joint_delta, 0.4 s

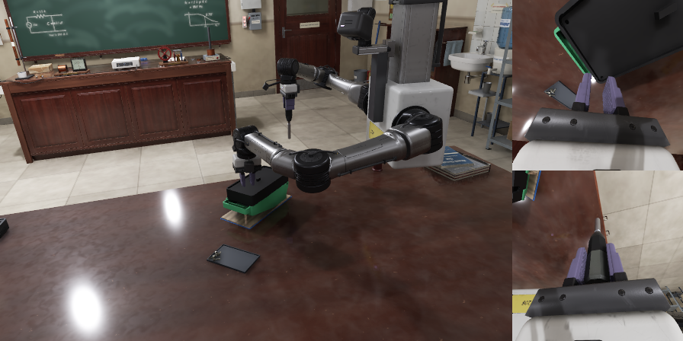R joints 98 77 -75 126 105 -108 43, 369 -371 324, 0 -1 -100, 14 -99 1, 29. L joints 81 20 -81 83 82 -91 -17, 583 48 168, 4 -5 -100, -98 -18 -3, 22. Torso joints 271. Base. Camera 592 1327 779, -3 -91 -41, -100 6 -6

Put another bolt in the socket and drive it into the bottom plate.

R501500500499500499500471 L501541500476510502260495 B500500500
